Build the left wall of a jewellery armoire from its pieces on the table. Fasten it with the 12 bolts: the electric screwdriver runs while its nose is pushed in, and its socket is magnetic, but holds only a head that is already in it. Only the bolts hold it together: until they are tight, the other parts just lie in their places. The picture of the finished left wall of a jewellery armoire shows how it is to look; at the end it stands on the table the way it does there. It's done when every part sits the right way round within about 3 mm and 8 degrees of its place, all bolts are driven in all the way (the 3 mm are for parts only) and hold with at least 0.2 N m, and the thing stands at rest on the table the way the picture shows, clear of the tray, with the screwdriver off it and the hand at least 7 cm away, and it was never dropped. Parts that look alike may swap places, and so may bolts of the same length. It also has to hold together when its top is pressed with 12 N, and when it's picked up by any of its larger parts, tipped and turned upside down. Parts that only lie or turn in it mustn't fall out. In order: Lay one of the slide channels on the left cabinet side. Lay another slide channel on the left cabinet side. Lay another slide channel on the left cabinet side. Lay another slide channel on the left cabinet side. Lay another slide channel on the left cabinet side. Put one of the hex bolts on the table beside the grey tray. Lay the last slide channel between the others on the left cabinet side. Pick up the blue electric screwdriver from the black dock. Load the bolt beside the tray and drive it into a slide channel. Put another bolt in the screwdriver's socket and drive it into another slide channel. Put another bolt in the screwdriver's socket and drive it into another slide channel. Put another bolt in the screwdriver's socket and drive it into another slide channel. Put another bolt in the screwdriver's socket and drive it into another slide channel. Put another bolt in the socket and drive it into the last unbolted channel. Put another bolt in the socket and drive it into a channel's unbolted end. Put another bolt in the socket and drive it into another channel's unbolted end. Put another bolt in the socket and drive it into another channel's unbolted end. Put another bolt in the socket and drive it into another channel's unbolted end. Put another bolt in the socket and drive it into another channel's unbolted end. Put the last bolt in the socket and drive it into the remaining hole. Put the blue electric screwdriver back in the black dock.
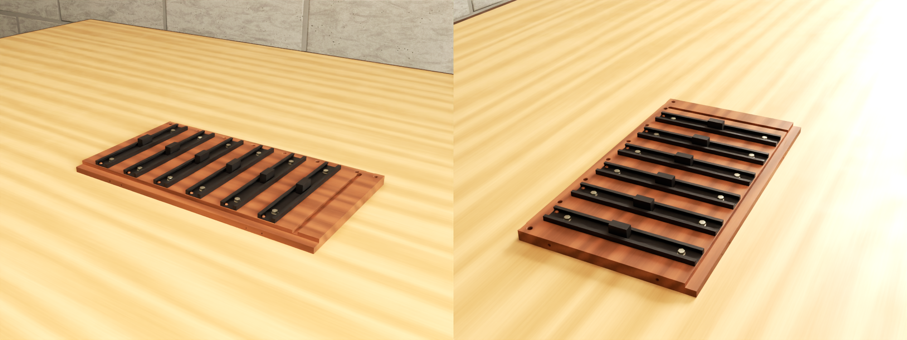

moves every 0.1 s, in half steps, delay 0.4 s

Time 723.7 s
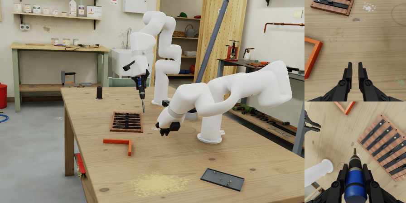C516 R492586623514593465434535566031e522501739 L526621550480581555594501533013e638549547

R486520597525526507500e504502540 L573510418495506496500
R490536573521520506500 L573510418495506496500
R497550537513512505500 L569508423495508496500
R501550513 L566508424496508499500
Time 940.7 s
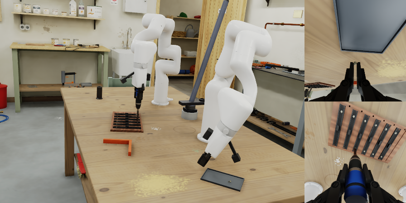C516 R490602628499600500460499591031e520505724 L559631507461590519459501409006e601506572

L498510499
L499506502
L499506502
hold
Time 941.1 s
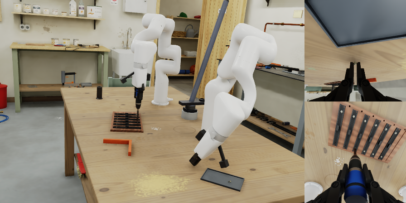C516 R490602628499600500460499591031e520505724 L554636514462587532436500423006e608510565

hold
hold
hold
hold
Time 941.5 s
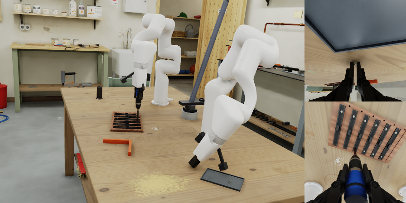C516 R490602628499600500460499591031e520505724 L553637514462587532435500424006e609511563

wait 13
L500502500500500500505
hold
hold
hold
hold
L500498500
L501494503498500499500
L499492504486508491500
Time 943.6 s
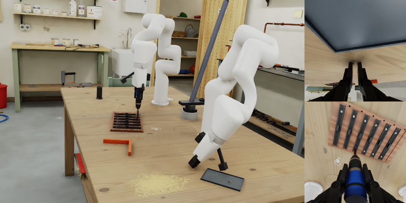C516 R490602628499600500460499591031e520505724 L553637514462587532435500424011e609511563

L495494507474516478500
L493498508463524467500
L497502508459528461500
L497504508466524466500
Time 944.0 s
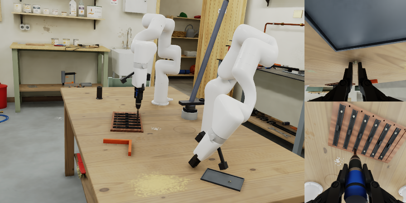C516 R490602628499600500460499591031e520505724 L554637514462587532435500424011e608511564

L495504507475518474500
L501504503486508486500
hold
L500500500
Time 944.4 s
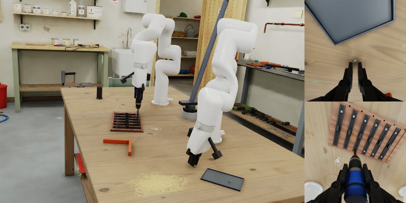C516 R490602628499600500459499591031e520505724 L553636516489599510422498438011e590503576

hold
hold
hold
hold
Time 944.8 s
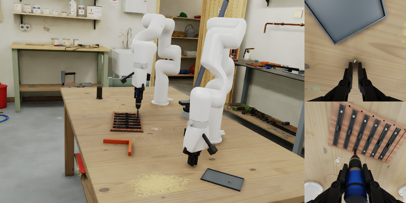C516 R490602628499600500460499591031e520505724 L552637517498600502419500442011e579502582

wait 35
L500500500500502500500
L504502501500516500500
L507506505500536500500
L507508505500534500500
L501508503
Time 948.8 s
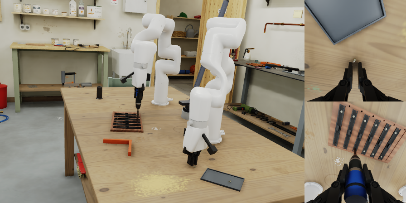C516 R490602628499600500460499591031e520505724 L552637517498600502419500442011e579502582

L500506500
L499506502
L500504500
hold
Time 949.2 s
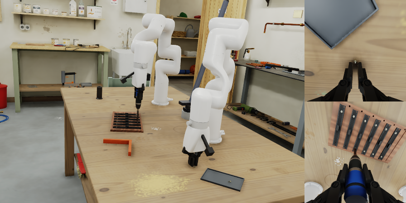C516 R490602628499600500460499591031e520505724 L553638517498600503409500458011e581502581

hold
hold
hold
hold
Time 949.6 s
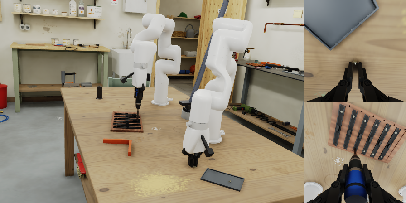C516 R490602628499600500460499591031e520505724 L553639517499600503409500459011e585502578

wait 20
L500504500500500500494
L500504500500500500494
L502504501500500500494
L504502501502500501492
hold
hold
hold
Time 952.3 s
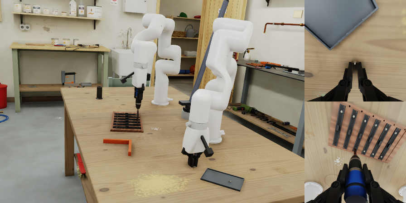C516 R490602628499600500460499591031e520505724 L553639517499600502409500459008e586502578

hold
hold
hold
hold
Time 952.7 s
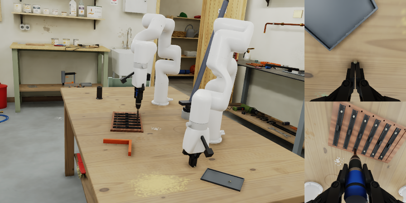C516 R490602628499600500460499591031e520505724 L553639517499600503409500459002e586503577

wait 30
R500496500 L502498501
R500490500 L504486501e437494545
R500484500 L501472503500504500500e395498577
R499482497 L492458510504524501500
R500482496 L483444517506546507500
R502476490498502499500 L467446533509566510500
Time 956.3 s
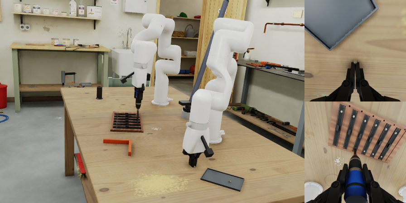C516 R490602628499600500460499591031e520505724 L553639517499600503409500459002e586502578

R504470484496506499500 L459460549510578512500
R505470481495510496500 L455476554512582515500
R504470478491512495500 L456488550511582517500
R505474474486520493500 L459494549510584519500e524494498
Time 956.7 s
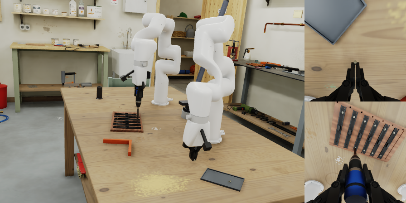C516 R490599628499600500459499591031e520504725 L553632519498600505405500470002e568503595

R507474469481528489500 L461494548510582521500
R508476467480532486500 L464496546509580522500
R508478467480532486500 L463496542508580524500
R508478467480532484500 L464496544507582528500
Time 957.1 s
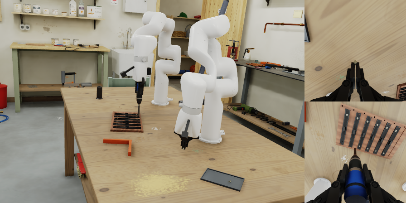C516 R490593625501600497464503593031e520504725 L544625528494599513404491525002e568504605

R510482467481532482500 L463496544503582531500e518496492
R507482469481532482500 L464494544503580531500
R510480467481530482500 L467494543505576534500
R507480469482528480500 L464494544504576536500
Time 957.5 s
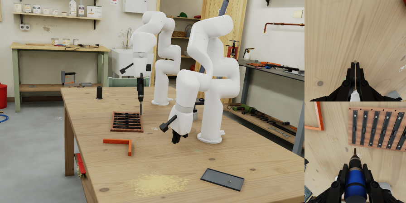C516 R492587617508598481488520597031e520504727 L535623539490596525444474578002e572503605

R510484467483526481500 L464494546501576537500
R507492470487522484500 L461494549500576540500e512498491
R510498472488516485500 L460496551499574542500
R506504477491514488500 L459496553499570542500
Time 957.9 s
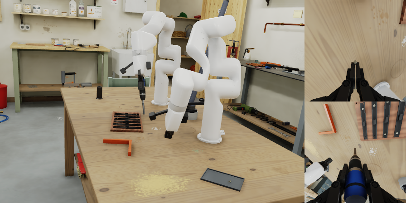C516 R494584610514593465514533593031e520503728 L527622549486593535504465594002e575502604

R506508479493510491500 L456492556499566542500
R504508482496506494500 L457492554500556536500
R504508489497504497500 L458494551499546532500
R503506492 L469496538499526519500e505498493
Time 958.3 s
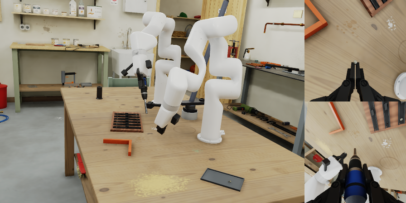C516 R496582603519587453533539586031e520504727 L519621559483588544563475574002e576502602

R504508495 L480496525499510508500
L492498510
hold
L500500500
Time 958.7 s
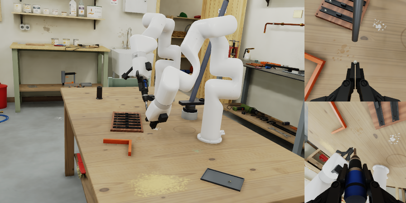C516 R496584600520584449540540582031e520505725 L510620571480583552592497540002e577502601

hold
hold
hold
hold
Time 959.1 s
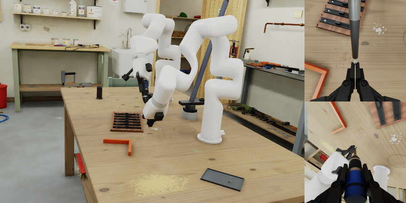C516 R497585599520584449540540582031e520505724 L507619574480583552593500536002e577502602

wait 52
R503502492504500501500
R506506485508500503500
R507510486508498503500
R504510489506500502500
R501506492 L500498500
hold
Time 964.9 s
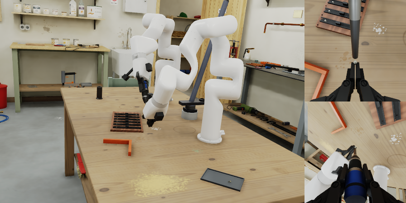C516 R497585599520584450540540582031e520505723 L507619574480583552593500536002e577502602

R500500500
R500500500
hold
R501502498
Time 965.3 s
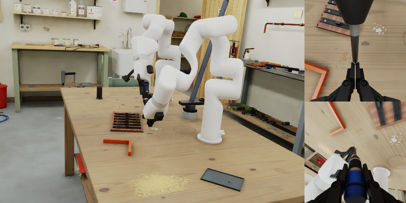C516 R498587596518587454539536584031e519506720 L507619574480583553593500536002e577502602

hold
hold
R500500500 L500500500502500501500
hold
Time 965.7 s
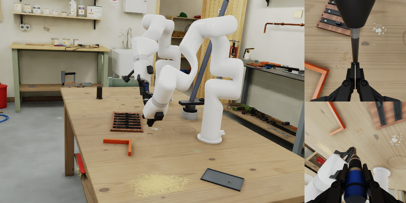C516 R498588596518587454539536584031e519507719 L507619574480583552593500536002e578502602

hold
R500500500
hold
hold
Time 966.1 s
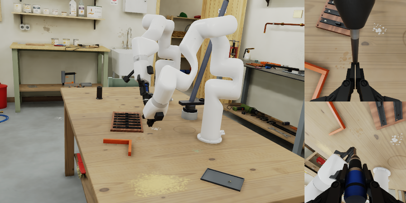C516 R498588595518587454539536584031e519507719 L507619574480582553593500536002e577502602

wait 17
R500500500499498502500
R501502498498488506500
R501502498495476513500
R501504498491456524500
R501504498485438535500
R501504498483424541500
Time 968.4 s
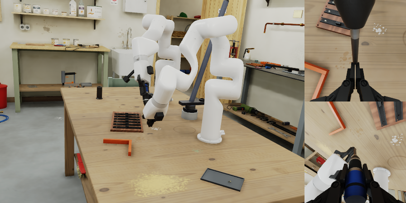C516 R498588595518587454539537584031e519507719 L507619574479582553593500536002e577502601

R501502498481416546500
R503502497482414549500
R501502498482418544500
R498498499483422541500
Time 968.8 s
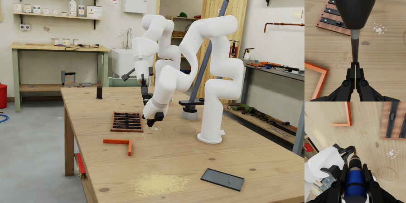C516 R498588595518586453497548588031e519507719 L507619574479583553593500536002e577502601

R501500498487434536500
R503500499493468519500
R500500500500502500500
R498500499503514492500
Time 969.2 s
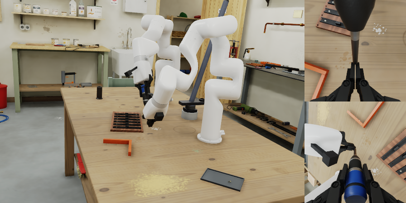C516 R498588595518586453433546558031e518507719 L507619574479582553593500536002e577502601

hold
hold
hold
hold
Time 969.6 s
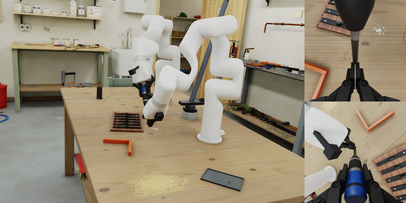C516 R499588595518586452420541544031e517507720 L507619574479582553593500536002e577502601

hold
R500500500
hold
hold
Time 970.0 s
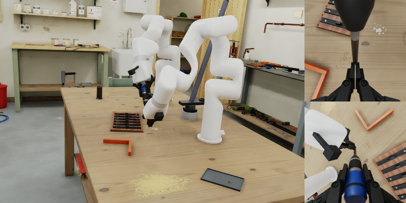C516 R499588594518586453421541545031e517507719 L507619574479582553593500536002e577502601

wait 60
L500500500500500500514
L500500500500500500509
hold
hold
hold
hold
R499490504 L505500493
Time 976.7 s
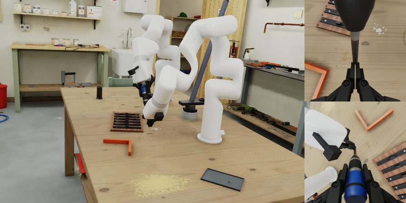C516 R499588594517586453421541545031e517507719 L507619574479582553593500536002e577502601

R496480511 L510498478
R488476526507508498500 L521496461500492494494
R483480545522520498500 L532498448502476484500
R478494560537534497500 L542502437504458472500
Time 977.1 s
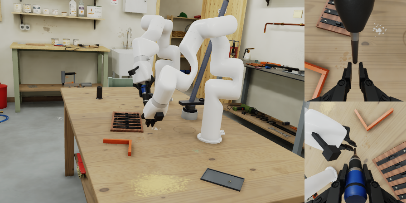C516 R499588594517587453421540545031e517507719 L507619574479582553593500536015e577502601

R475506568547548500500 L554506428506440462505
R473526567550554503500 L557508431505432457500e502498488
R477538564550556508500 L557510438506426455500
R481548553541548509500e504512465 L552508445506424455500
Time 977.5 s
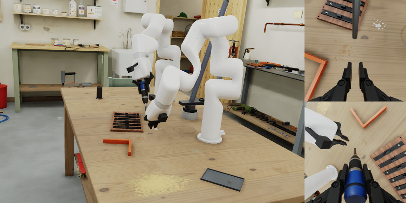C516 R497585600515590458424538553031e518505723 L511619567480583552590495543014e577502600

R492552529527530508500 L547506447504424459500
R499544508513514505500 L545504448502426460500
R501534503 L544504450504424461500
R502518501 L543504454503422463500e500500494
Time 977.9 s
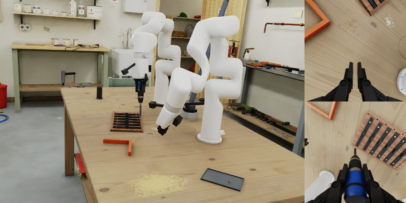C516 R491589614503599488451512586031e518506722 L523620552481587546554470579009e577501597

R500506500 L542506456502422465500
L542506456502420467500
R500500500 L539506457501422468500
L537504456498422470500
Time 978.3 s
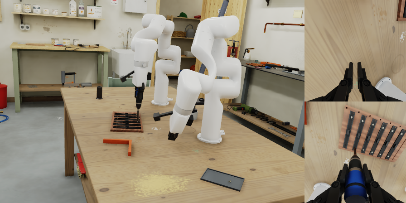C516 R490599618499600501464499593031e519508717 L533621541484591538493460591009e576501596

L536504454500418470500e505500487
L536504454500418472500
L540506455499416474500
L537506458498418478500
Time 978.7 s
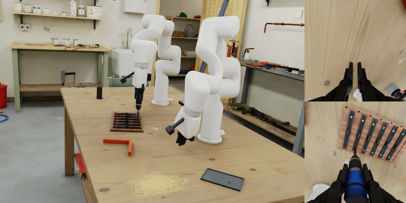C516 R490600618499600500464499593031e519508716 L542623532486594531436467569009e576501594

L537506456498418478500
L539504452497416480500
L541504453496416482500
L543504452495414483500
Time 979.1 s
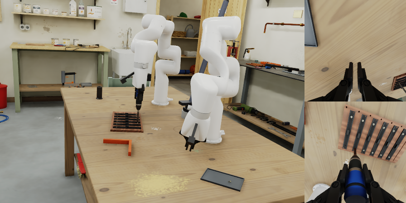C516 R490600618499600500464499593031e519508716 L550624522489597523403485517009e576501591

L546506451495414485500
L549504448495414485500
L550504444494416487500
L552506438493416491500e538506461
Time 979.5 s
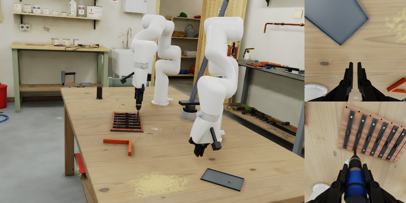C516 R490600618499600500464499593031e519508716 L558625512491598515409499458009e578501587

L558512436494416493500
L548522445494430493500
L539532457495446496500
L522538474496468499500
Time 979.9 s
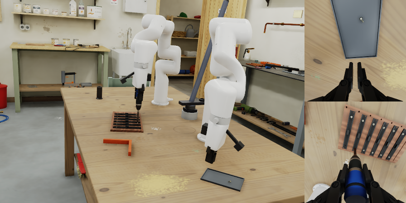C516 R490600618499600500464499593031e519508716 L567625502494599508445504416009e584502580

L513532488
L501522498498498499500
hold
L497502501
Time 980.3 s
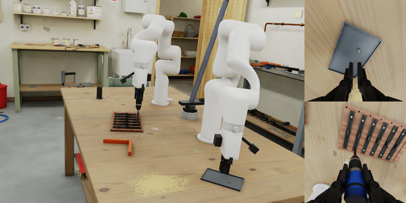C516 R490600618499600500464499593031e519508716 L578630489496600501502501400009e593505570

hold
hold
hold
hold
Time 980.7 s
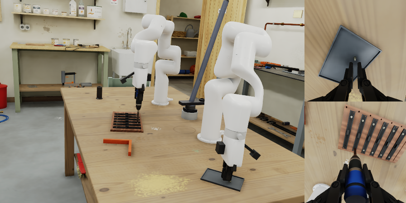C516 R490600618499600500464499593031e519508716 L580635487496600499508500400009e596507566

hold
hold
hold
hold
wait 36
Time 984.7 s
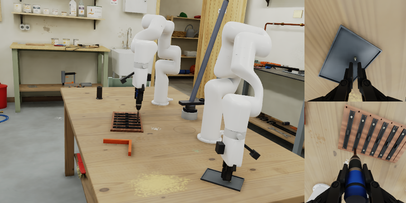C516 R490600618499600500464499593031e519508716 L580635487497600499508499400009e596507566

hold
hold
hold
hold
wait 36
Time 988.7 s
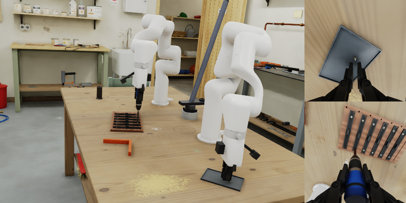C516 R490600618499600500464499593031e519508716 L580635487497600499508499400009e596507566

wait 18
R500504500 L501506498500494500500e496502494
R502510501 L503514499500488500500
R502510501 L500516500
R501504498 L500510500500496500500
R501500498 L498506499
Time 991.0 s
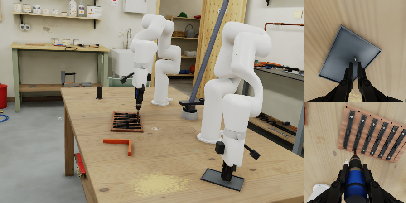C516 R490600618499600500464499593031e519508716 L580635487497600499509499400009e596507566

R500502500 L501506498
hold
R500500500
hold
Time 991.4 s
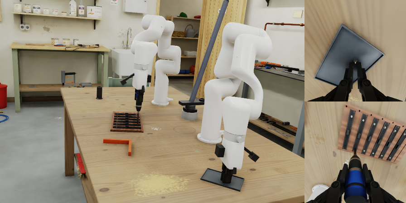C516 R491602618499600500464499593031e519508716 L580638487497600499514500401009e596508564

R500500500 L500502500
R500500500
hold
hold
hold
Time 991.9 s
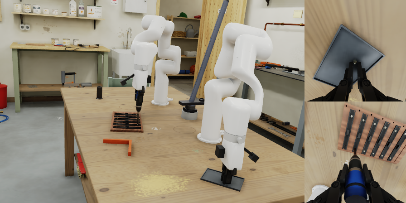C516 R491602618499600500464499593031e519508716 L580638487497600499514500401009e597508563

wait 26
R500500500 L500502500500500500495
R499502502 L500502500500500500495
R501506503 L500502500500500500495
R501506503 L500502500
R501508503 L500496500
R501514503
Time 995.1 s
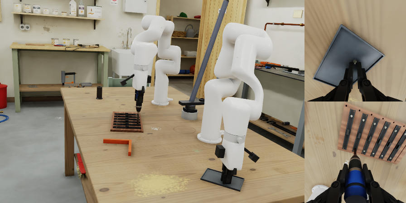C516 R491603618499600500464499593031e519508716 L580638487497600499514500401009e596508563

R501518503 L500502500
R500518504 L500506500
R500518504
hold
